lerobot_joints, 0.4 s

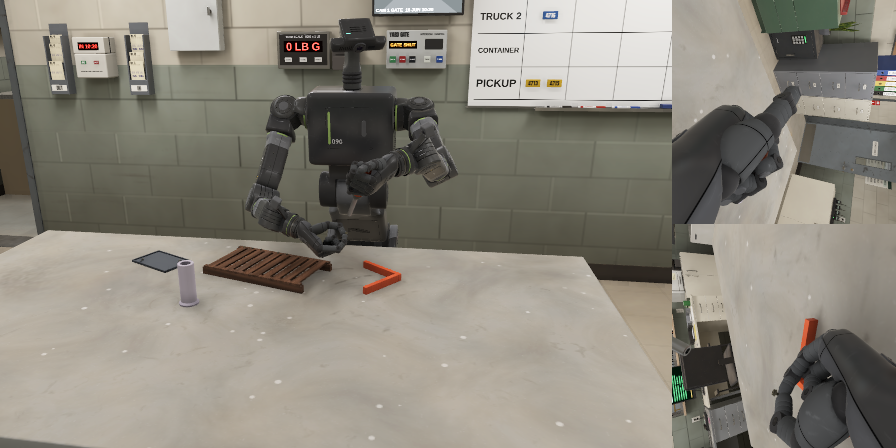R joints 40 9 -28 72 85 -55 67, 566 66 122, -17 97 18, 70 24 -67, 0, tips 17 39 106, 19 51 108, 7 45 63, -10 43 56, -22 41 51. L joints 72 13 -26 48 88 -47 78, 762 73 353, 22 -93 28, -80 -1 59, 0, tips 68 -94 80, 21 -39 70, 5 -32 61, -11 -31 60, -28 -41 71. Torso joints 249. Base. Camera 1976 270 618, -94 -16 -31, -16 99 -1
{"right_j1.pos": 39.9, "right_j2.pos": 8.8, "right_j3.pos": -28.2, "right_j4.pos": 72.3, "right_j5.pos": 85.4, "right_j6.pos": -54.9, "right_j7.pos": 66.8, "right_grip.pos": 0, "right_thumb_x.pos": 17.4, "right_thumb_y.pos": 39.2, "right_thumb_z.pos": 106.1, "right_index_x.pos": 19.1, "right_index_y.pos": 51.5, "right_index_z.pos": 107.8, "right_middle_x.pos": 6.8, "right_middle_y.pos": 45.0, "right_middle_z.pos": 62.6, "right_ring_x.pos": -9.8, "right_ring_y.pos": 43.2, "right_ring_z.pos": 56.2, "right_little_x.pos": -21.9, "right_little_y.pos": 41.3, "right_little_z.pos": 51.2, "left_j1.pos": 72.3, "left_j2.pos": 12.9, "left_j3.pos": -25.6, "left_j4.pos": 48.1, "left_j5.pos": 87.6, "left_j6.pos": -46.6, "left_j7.pos": 77.7, "left_grip.pos": 0, "left_thumb_x.pos": 67.7, "left_thumb_y.pos": -94.1, "left_thumb_z.pos": 79.8, "left_index_x.pos": 21.5, "left_index_y.pos": -38.7, "left_index_z.pos": 70.3, "left_middle_x.pos": 5.0, "left_middle_y.pos": -32.4, "left_middle_z.pos": 60.5, "left_ring_x.pos": -11.1, "left_ring_y.pos": -31.2, "left_ring_z.pos": 60.3, "left_little_x.pos": -28.0, "left_little_y.pos": -41.2, "left_little_z.pos": 71.3, "t1.pos": 249.4, "forward.pos": 0.0, "left.pos": 0.0, "turn_left.pos": 0.0}

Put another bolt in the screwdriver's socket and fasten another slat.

{"right_j1.pos": 40.0, "right_j2.pos": 10.6, "right_j3.pos": -30.8, "right_j4.pos": 75.2, "right_j5.pos": 83.3, "right_j6.pos": -52.3, "right_j7.pos": 70.6, "right_grip.pos": 0, "right_thumb_x.pos": 18.3, "right_thumb_y.pos": 42.3, "right_thumb_z.pos": 104.9, "right_index_x.pos": 20.1, "right_index_y.pos": 46.9, "right_index_z.pos": 104.8, "right_middle_x.pos": 6.7, "right_middle_y.pos": 45.0, "right_middle_z.pos": 62.9, "right_ring_x.pos": -9.9, "right_ring_y.pos": 43.3, "right_ring_z.pos": 56.0, "right_little_x.pos": -21.5, "right_little_y.pos": 41.4, "right_little_z.pos": 51.5, "left_j1.pos": 70.3, "left_j2.pos": 14.7, "left_j3.pos": -28.8, "left_j4.pos": 54.3, "left_j5.pos": 82.5, "left_j6.pos": -44.8, "left_j7.pos": 84.3, "left_grip.pos": 0, "left_thumb_x.pos": 64.8, "left_thumb_y.pos": -95.3, "left_thumb_z.pos": 80.1, "left_index_x.pos": 21.7, "left_index_y.pos": -40.5, "left_index_z.pos": 65.3, "left_middle_x.pos": 5.0, "left_middle_y.pos": -36.4, "left_middle_z.pos": 56.8, "left_ring_x.pos": -11.3, "left_ring_y.pos": -33.8, "left_ring_z.pos": 56.7, "left_little_x.pos": -28.2, "left_little_y.pos": -41.7, "left_little_z.pos": 69.6, "t1.pos": 249.3, "forward.pos": -0.1, "left.pos": 0.1, "turn_left.pos": 0.0}
